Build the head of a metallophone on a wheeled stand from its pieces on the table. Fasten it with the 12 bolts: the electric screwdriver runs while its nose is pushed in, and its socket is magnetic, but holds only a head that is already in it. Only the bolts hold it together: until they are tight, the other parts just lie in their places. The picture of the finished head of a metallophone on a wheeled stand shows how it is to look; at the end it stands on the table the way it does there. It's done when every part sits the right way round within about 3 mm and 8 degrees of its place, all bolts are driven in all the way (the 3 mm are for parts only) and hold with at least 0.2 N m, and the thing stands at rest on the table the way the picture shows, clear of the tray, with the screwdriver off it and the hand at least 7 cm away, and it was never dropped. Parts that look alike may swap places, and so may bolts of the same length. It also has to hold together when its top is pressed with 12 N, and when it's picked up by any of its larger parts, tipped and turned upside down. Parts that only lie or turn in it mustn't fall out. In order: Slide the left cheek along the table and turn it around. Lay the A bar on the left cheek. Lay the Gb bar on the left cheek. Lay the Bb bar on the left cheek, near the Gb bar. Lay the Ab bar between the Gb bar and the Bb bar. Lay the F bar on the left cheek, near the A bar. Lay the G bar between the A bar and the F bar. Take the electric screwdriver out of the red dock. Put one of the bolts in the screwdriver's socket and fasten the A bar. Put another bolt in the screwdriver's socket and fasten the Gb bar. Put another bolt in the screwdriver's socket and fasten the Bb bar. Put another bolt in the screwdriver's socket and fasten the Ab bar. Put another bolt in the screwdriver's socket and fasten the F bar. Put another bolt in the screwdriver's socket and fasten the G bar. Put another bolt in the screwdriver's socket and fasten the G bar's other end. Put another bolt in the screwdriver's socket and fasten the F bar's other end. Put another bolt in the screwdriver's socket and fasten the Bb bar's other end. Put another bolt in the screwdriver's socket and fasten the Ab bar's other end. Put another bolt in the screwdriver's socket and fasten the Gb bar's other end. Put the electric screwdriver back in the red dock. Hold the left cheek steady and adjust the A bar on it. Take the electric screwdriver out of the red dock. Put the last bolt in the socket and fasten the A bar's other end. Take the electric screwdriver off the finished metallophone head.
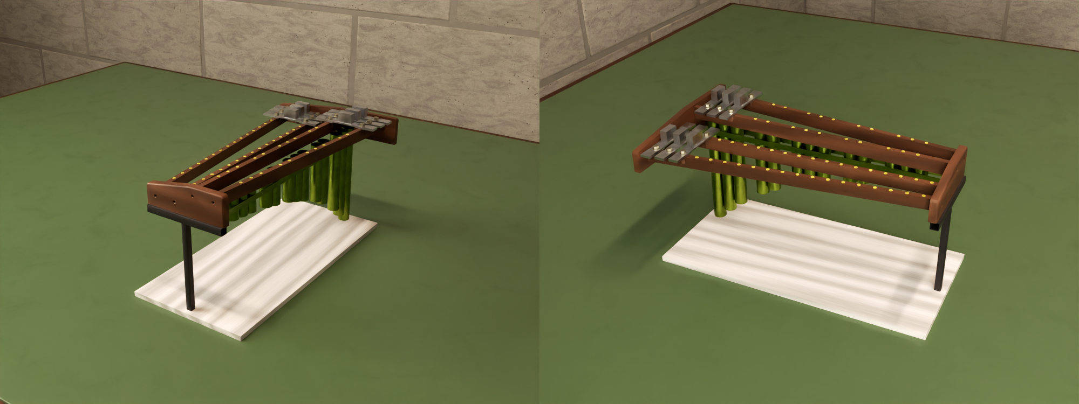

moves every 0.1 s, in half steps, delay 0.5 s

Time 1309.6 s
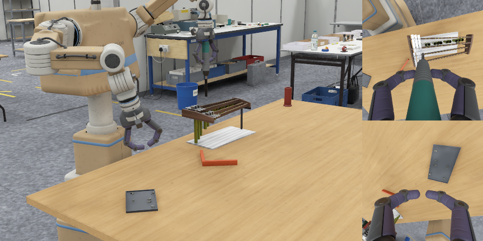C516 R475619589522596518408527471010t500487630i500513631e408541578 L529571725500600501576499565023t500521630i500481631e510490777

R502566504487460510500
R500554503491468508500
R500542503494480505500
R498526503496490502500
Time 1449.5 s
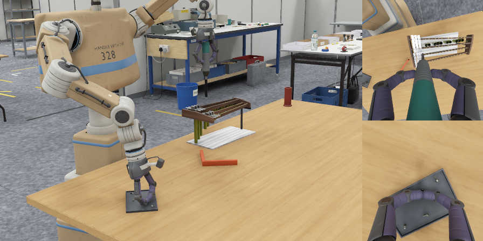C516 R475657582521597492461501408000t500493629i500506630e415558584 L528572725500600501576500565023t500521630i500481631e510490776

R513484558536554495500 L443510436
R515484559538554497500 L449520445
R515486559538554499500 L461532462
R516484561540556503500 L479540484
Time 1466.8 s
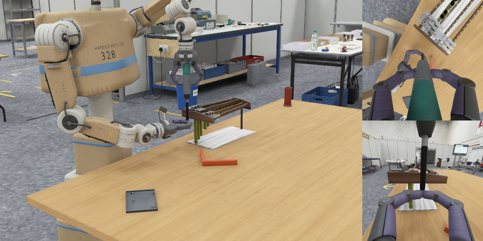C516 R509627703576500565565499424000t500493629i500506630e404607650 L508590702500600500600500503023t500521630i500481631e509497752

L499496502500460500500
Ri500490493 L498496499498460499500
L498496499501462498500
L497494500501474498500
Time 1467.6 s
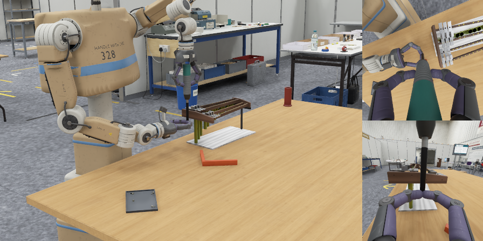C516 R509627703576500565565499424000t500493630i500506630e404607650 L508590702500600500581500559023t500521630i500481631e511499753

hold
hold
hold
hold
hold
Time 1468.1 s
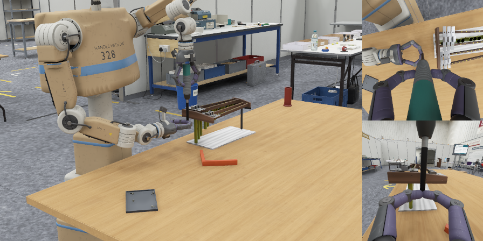C516 R509627703576500565565499424000t500493630i500506630e404607651 L508590702500600501576499565023t500521630i500481631e511500753

L497496500
Rt500503498i500493496
Rt500501500i500498499
Rt500498500i500502500
Rt500496500i500504500
Rt500493500i500507500
Rt500495500
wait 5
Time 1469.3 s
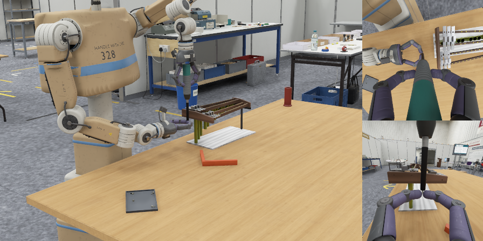C516 R509627703576500565565499424008t500487630i500512631e404607650 L508590702500600501576499565023t500521630i500481631e511500752

L497492500
L497488500
L499484502
L499480502
L499474502e491484505
L497470500
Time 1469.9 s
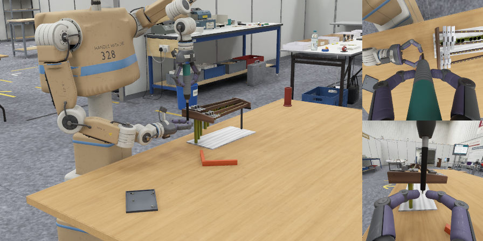C516 R509627703576500565565499424010t500487630i500513631e404607650 L508590702500600501576499565023t500521630i500481631e511499752

L496470502
L497472500
L497482500
hold
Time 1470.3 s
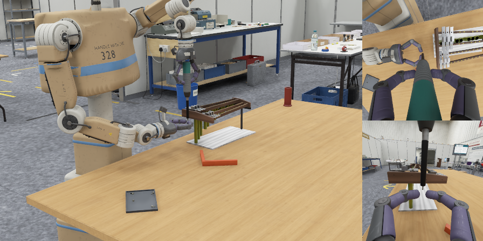C516 R509627703576500565565499424010t500487630i500513631e404607651 L509587702501600501576499565023t500521630i500481631e510497753

hold
hold
hold
hold
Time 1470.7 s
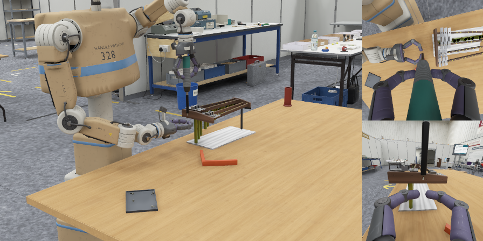C516 R509627703576500565565499424010t500487630i500513631e404607651 L508582702501600501576499565023t500521630i500481631e508495754

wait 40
Re505498491
Re506498476
Re507498468
Re507498465
R499482502492502504500 L502486504
R500454503479506511500e481502485 L510468510500502500500
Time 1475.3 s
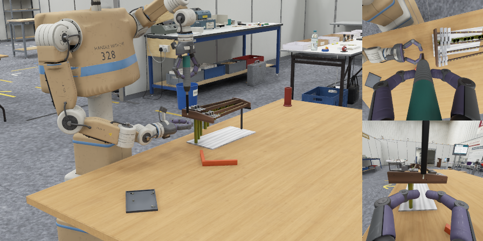C516 R509627703576500565565500424010t500487630i500513631e404607650 L508582702501600501576499565023t500521630i500481631e508494754

R505428504470514520500 L528464522
R511408506469524524500 L552476538500502500500
R529418508475532529500 L563490546500504500500
R559448513487538533500e557490577 L563498549500504500500
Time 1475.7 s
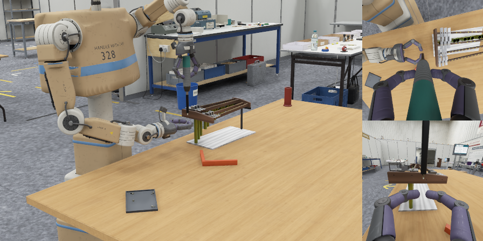C516 R509626703576502565565498424010t500487630i500513631e403607644 L509582702501600501576499565023t500521630i500481631e508494755

R561488517495536529500e568484555 L547510537
R537518514500526523500e552486525 L524526518
R512528507502516514500e525494507 L503532502
R502516501 L494524498
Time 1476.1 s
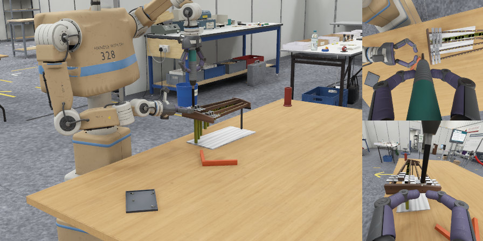C516 R514610703583530547551493414010t500486630i500513631e402607650 L520577710500600501578499563023t500521630i500481631e509492761

L494512498
hold
hold
hold
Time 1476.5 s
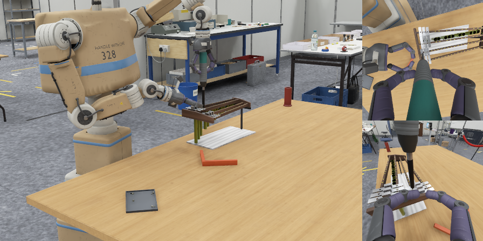C516 R521613706584541534538499407010t500486630i500513631e412605657 L525582714500600501578500562023t500521630i500481631e512495765

hold
L496496499500502500500
hold
hold
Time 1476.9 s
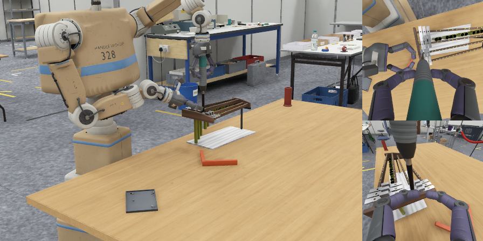C516 R521613706585542533537500407010t500486630i500513631e412605657 L525584714500600501578499562023t500521630i500481631e513496764

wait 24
L497498498
L496500495
hold
L495496496
L496498499
L496502499
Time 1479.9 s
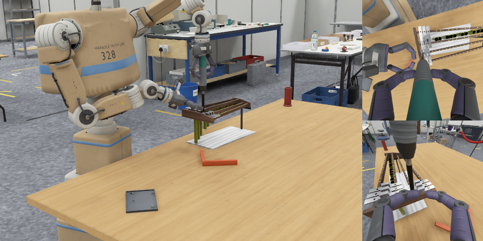C516 R521613706585542533537499407010t500486630i500513631e412605657 L525585714500600501579499562023t500521630i500481631e513497764

hold
hold
hold
hold
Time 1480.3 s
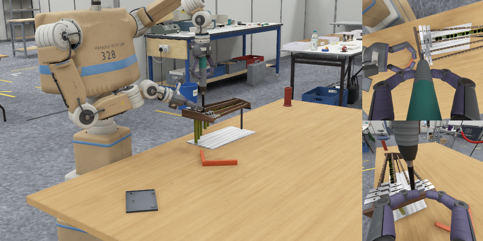C516 R521613706585542533537499407010t500486630i500513631e412605657 L525585713500600501579499562023t500521630i500481631e513497764

hold
hold
hold
hold
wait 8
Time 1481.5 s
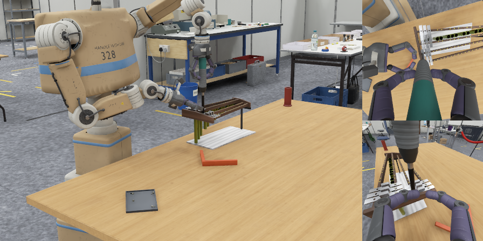C516 R521613706585542533537499407010t500486630i500513631e412605657 L524586713500600501579499562023t500521630i500481631e513497763

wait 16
L497496500
L497498500
L497500500
L497502500
L497502500
hold
hold
hold
hold
hold
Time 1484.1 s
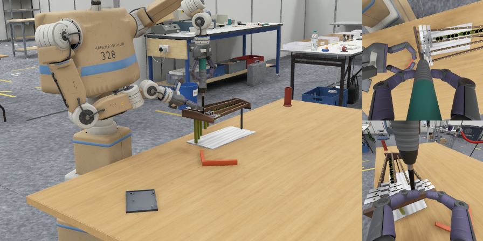C516 R521613706585542533537499407010t500486630i500513631e412605657 L525587713500600501579499562023t500521630i500481631e514498764

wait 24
L497498500
L497494500
L497492500
L497492500
hold
L497498500e498496496
L496502499
L496500499
hold
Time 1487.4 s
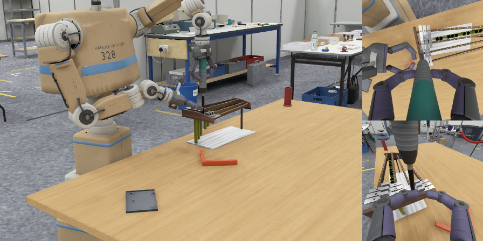C516 R522613706585542533537499407010t500486630i500513631e412605657 L525586713500600501579499562023t500521630i500481631e513498764

hold
hold
hold
hold
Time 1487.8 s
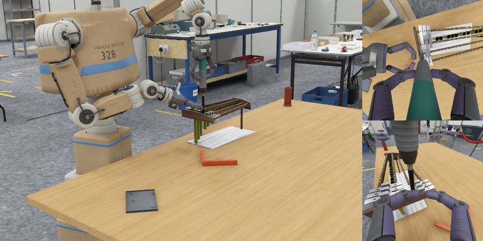C516 R521613706585542533537499407010t500486630i500513631e412604657 L524587713500600501579499562023t500521630i500481631e513497763

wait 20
L497498500
L497504500
L497510500
L497512500
L497510500
L497510500
L497514500
L497514500i500520489
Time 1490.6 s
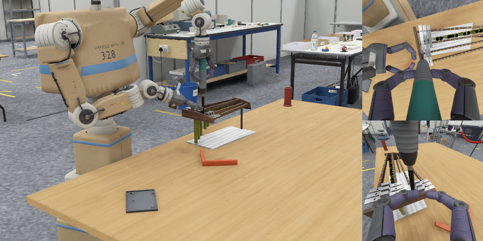C516 R521613706585542533537499407010t500486630i500513631e412604657 L524588713500600501579499562023t500521630i500481631e514498763

L499514502i500521488
L499516502t500486493
hold
L497516500i500521489
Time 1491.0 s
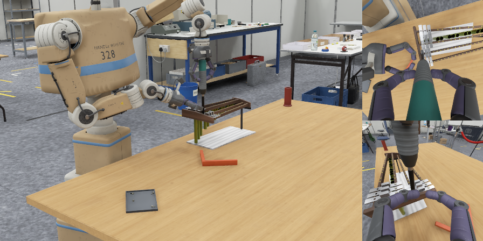C516 R521613706585542533537499407010t500486630i500513631e412604657 L524588713500600501579499562024t500522629i500481630e514498763

hold
hold
L498516503
L498518503
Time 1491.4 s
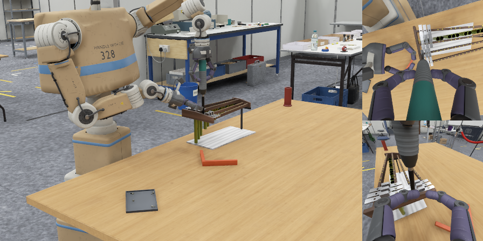C516 R521613706585542533537499407010t500486630i500513631e413604657 L525588713500600501579499562024t500522629i500481630e514498763

hold
hold
hold
hold
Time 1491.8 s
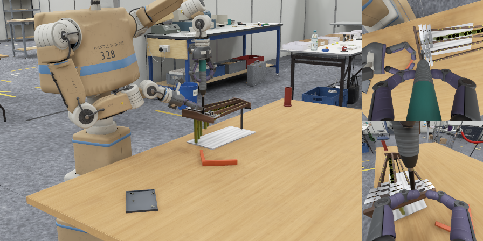C516 R521613706585542533537499407010t500486630i500513631e413604657 L525589713500600501579499562024t500522629i500481630e514499763

hold
hold
hold
L496516502
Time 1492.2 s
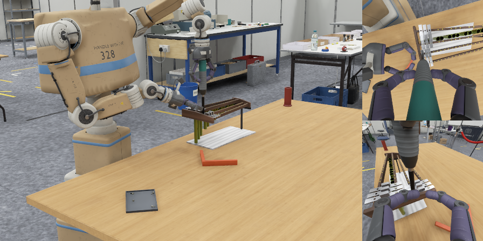C516 R521613706585542533537499407010t500486630i500513631e413604657 L525589713500600501579499562024t500522629i500481630e514499763

hold
L497518500
hold
hold
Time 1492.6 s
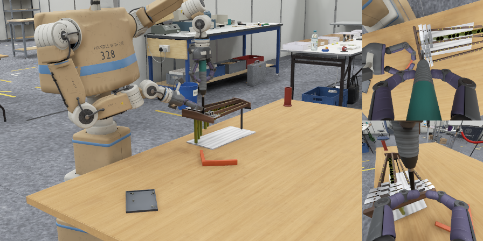C516 R521613706585542533537499407010t500486630i500513631e413604657 L525589713500600501579499562024t500522629i500481630e514499763

L498516503
hold
hold
L496518502
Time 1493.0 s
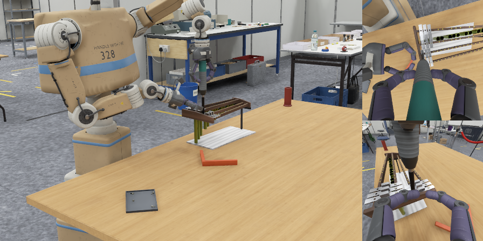C516 R521613706585542533537499407010t500486630i500513631e413604657 L525589713500600501579499562024t500522629i500481630e514499763

hold
L496518502500500500500
hold
L499516502
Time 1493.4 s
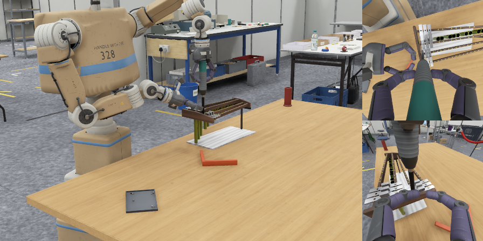C516 R521613706585542533537499407010t500486630i500513631e413604657 L525589713500600501579499562024t500522629i500481630e514499763

hold
L496518502
L496518502
hold
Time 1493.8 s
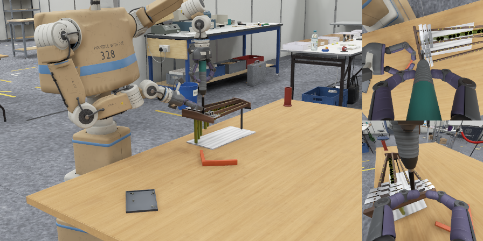C516 R521613706585542533537499407010t500486630i500513631e413604657 L524589713500600501578499562024t500522629i500481630e514499763

hold
hold
hold
Le548610510
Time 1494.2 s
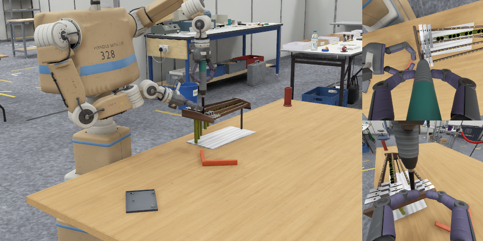C516 R521613706585542533537499407010t500486630i500513631e413604657 L524589713500600501578499562024t500522629i500481630e514499763

hold
hold
hold
hold
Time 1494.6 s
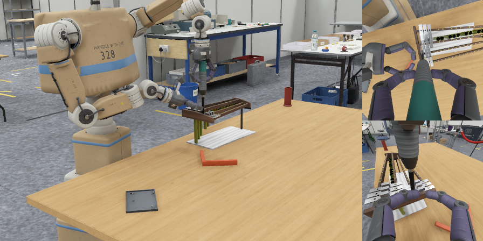C516 R521613706585542533537499407010t500486630i500513631e413604657 L525589713500600501578499562024t500522629i500481630e514499763

hold
hold
hold
hold
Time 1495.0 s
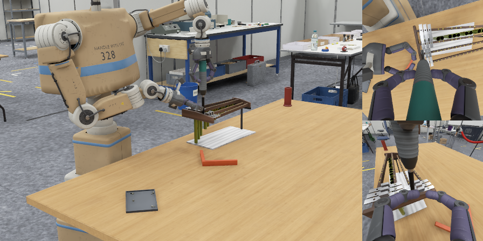C516 R521613706585542533537499407010t500486630i500513631e413605657 L524589713500600500578500562024t500522629i500481630e520511764

Lt500489495i500517491
Lt500496498i500507497
Lt500501500i500499500
Lt500503500i500497500
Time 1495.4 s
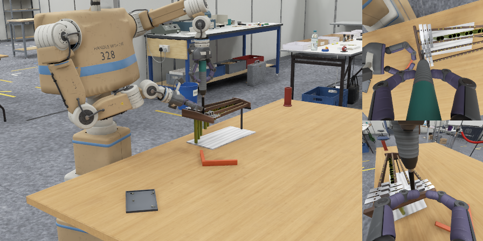C516 R521613706585542533537499407010t500486630i500513631e413605657 L524589713500600500578500562024t500522629i500481630e520511764

Lt500505501i500496500
Lt500506501i500494500
Lt500503501i500494501
L498518503t500499500i500497501
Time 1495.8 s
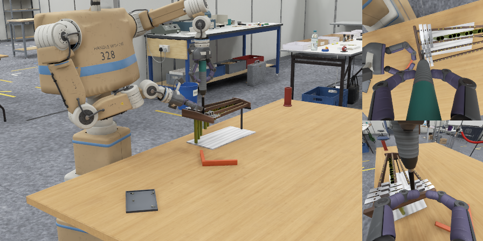C516 R521613706585542533537499407010t500486630i500513631e413605657 L524589713500600500578500562025t500523629i500481630e520511764

Lt500498500
hold
hold
L498518499
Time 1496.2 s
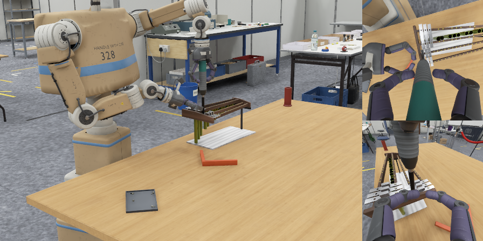C516 R521613706585542533537499407010t500486630i500513631e413605657 L525589713500600500578499562037t500528630i500474630e520511764

L500518497e501504493
hold
L499518502t500495500i500505500
hold
Li500505500
Lt500502500i500505500
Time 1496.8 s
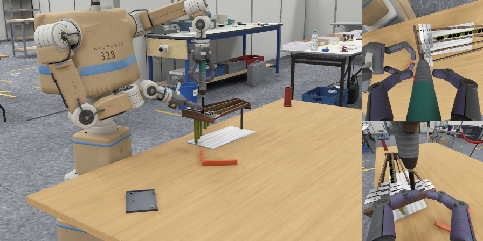C516 R521613706585542533537499407010t500486630i500513631e413605657 L525589712500600500578500562035t500526630i500474631e519511764

Li500505500
Lt500500499i500503499
Lt500493497i500510495
Lt500488494i500517489
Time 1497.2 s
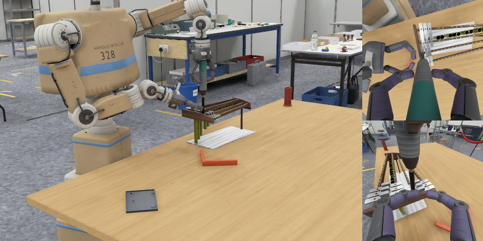C516 R521613706585542533537499407010t500486630i500513631e413605657 L525589712500600500578499562028t500523630i500478631e519510763

Lt500487494i500520488
Lt500486494i500521488
hold
hold
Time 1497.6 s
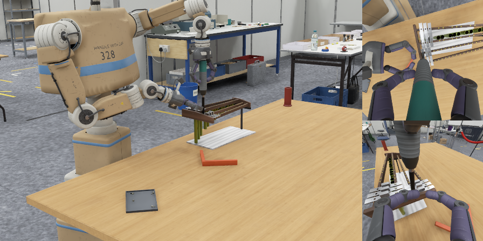C516 R521613706585542533537499407010t500486630i500513631e413605657 L525589712500600500579500562027t500524630i500480631e519510764

Lt500487493
hold
hold
hold
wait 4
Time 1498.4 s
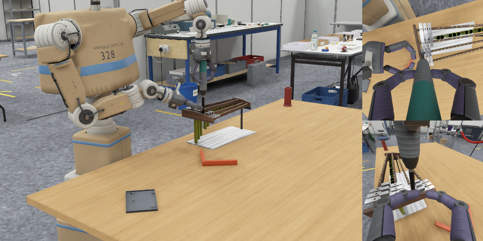C516 R521613706585542533537499407010t500486630i500513631e413605657 L525589712500600500578499562024t500522630i500481630e519510764

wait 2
L498516503
L499506502
L498498503500500500500e498490503
L495496506
L496498512497500500500e499488514
L502500517494500505500e501490528
L510502523489500511500i500522487e504494544
L516504528484500518500e506502555
L521504529481502521500
L524506531481502521500e507518556
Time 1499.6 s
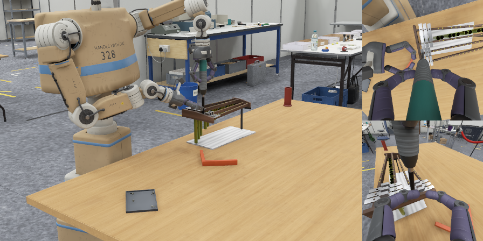C516 R521613706585542533537500407010t500486630i500513631e412604657 L525588713500600499578500562024t500521630i500481631e519508765

L522510530481500521500
L518512526485500519500
L513510523489500514500
L507502513494500508500
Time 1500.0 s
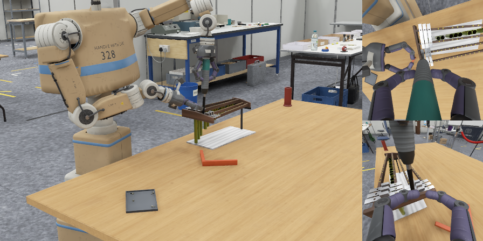C516 R521613706585542533537499407010t500486630i500513631e412605657 L529589717490599487578516561024t500521630i500481631e520508777

L501496506
L498486503
L499474504
L502466504
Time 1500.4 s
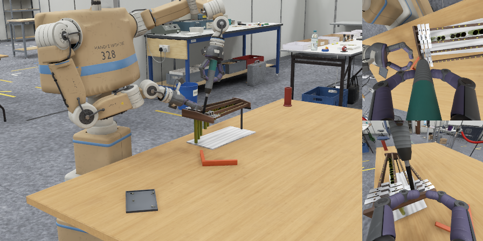C516 R522613706585542533537499407010t500486630i500513631e412604657 L533590722477594475575534558024t500521630i500481631e521512787

L504464505
L500474503
hold
hold
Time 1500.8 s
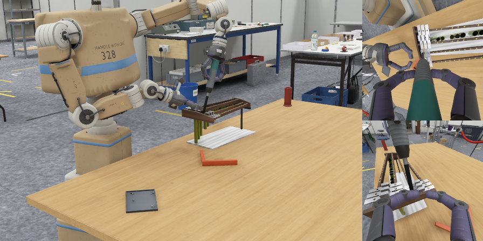C516 R521613706585542533537499407010t500486630i500513631e412605657 L534588723476593474574535557023t500522630i500481631e520512788

hold
hold
hold
hold
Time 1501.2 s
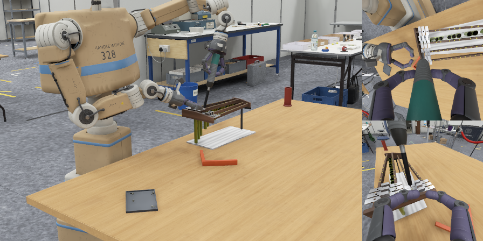C516 R521613706585542533537499407010t500486630i500513631e412605657 L535584724476594474574535558023t500522630i500481631e520509788

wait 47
Li500522486
hold
hold
Lt500487493
hold
hold
hold
hold
hold
hold
hold
hold
hold
hold
hold
hold
hold
hold
hold
R497498498498500499500 L497494500
R486504479488490493500 L492484501508500493500
R473514454474474485500 L484470501517498485500
R461522429460462477500 L477456497524496478500e477442467
R455526417451454475500 L471450498528496474500e466424456
R452528412448450475500 L473452502527496475500e458424453
R452526412447448477500 L478460503524498478500
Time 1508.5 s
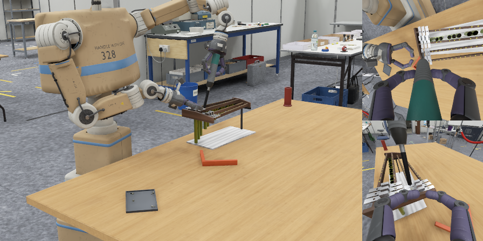C516 R521614705584542534539496408010t500486630i500513631e411605655 L534583725477594476575533558023t500522630i500481631e519508787

R455526412446448481500 L486472505515498487500
R455526412447450484500
R453526413450452486500e500438402 L499496502501500498500
R453526413450454489500
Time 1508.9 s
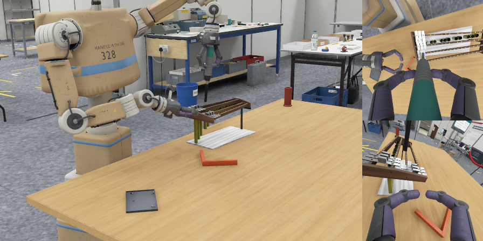C516 R511620686578541547562456435010t500486630i500513631e407604630 L530573725496600495576506564023t500522630i500481631e513494780

R453524413449456494500 L496496502
R453524410450456496500
R451524414452458500500
R449524415452460503500
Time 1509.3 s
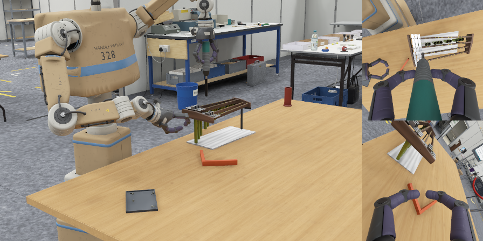C516 R501626669566552555570431480010t500486630i500513631e405593608 L529572725501600500576499565023t500522630i500481631e510490776

R450524418454462507500
R453522420454466510500
R453520420457470513500
R452522418458470515500
